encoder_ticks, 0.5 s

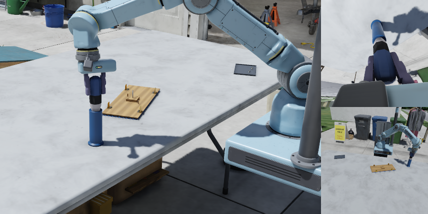R joints -44 49 -4 65 -10 84 44, 513 442 172, -15 9 -98, -54 -84 0, 33. Torso joints 461. Base. Camera -459 1441 680, 54 -75 -37, -80 -60 4
1553,2600,1998,2784,1932,3002,2552,33,461,0,0,2048

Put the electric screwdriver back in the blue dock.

1553,2600,1998,2784,1932,3001,2553,49,461,0,0,2048
